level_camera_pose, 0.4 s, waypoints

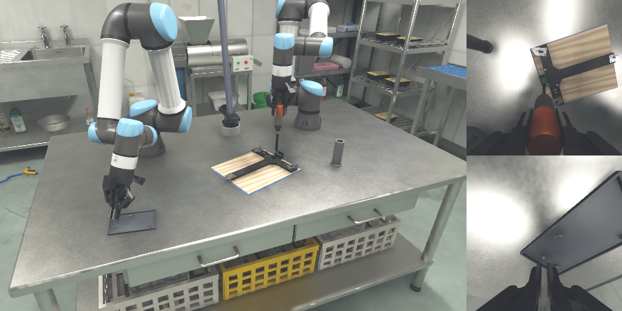R -379 657 837, -22 91 -34, 84 0 -55, 8. L 189 478 1269, 0 100 -2, -94 -1 -35, 35. Camera 700, 0 48 88, 100 0 0
R405664459478591466584500445008 L547620567500600498406499465035

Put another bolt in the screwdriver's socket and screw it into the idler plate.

R405667459478591466584500445009 L547620567500600498406500465000
